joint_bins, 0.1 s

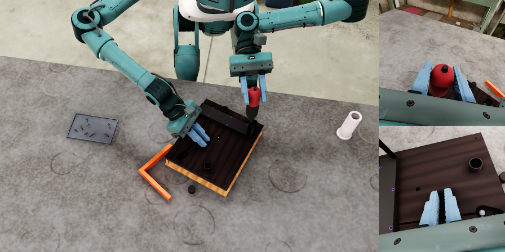R joints 86 50 -98 94 -81 35 -18, 569 -135 826, 40 59 -70, 83 -56 1, 11. L joints 104 15 -96 104 -145 86 89, 567 -5 1015, 92 0 -39, -3 -100 -8, 34. Torso joints 272. Base. Camera 1154 -239 1830, -54 6 -84, 10 100 0

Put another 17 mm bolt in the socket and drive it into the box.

128 128 128 128 128 128 128 26 128 128 128 128 128 128 128 23 128 128 128 128
